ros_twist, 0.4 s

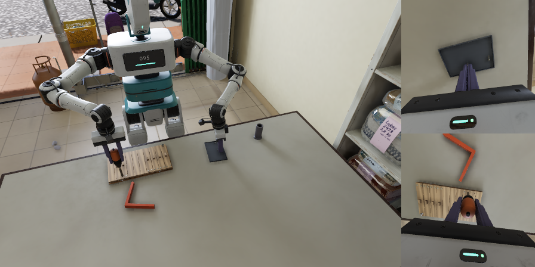R 526 -210 907, 0 0 -100, 3 -100 0, 37. L 474 309 778, 2 9 -100, -98 18 0, 2. Base. Camera 1398 -36 1761, -73 18 -66, 26 97 -2

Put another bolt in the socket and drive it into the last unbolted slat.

right_twist: {linear: {x: 0.000, y: 0.000, z: -0.016}, angular: {x: 0.00, y: 0.00, z: 0.00}}
right_gripper: {position: 0.028}
left_twist: {linear: {x: 0.001, y: -0.022, z: 0.070}, angular: {x: -0.07, y: 0.01, z: 0.01}}
left_gripper: {position: 0.000}
cmd_vel: {linear: {x: 0.000, y: 0.000}, angular: {z: 0.000}}
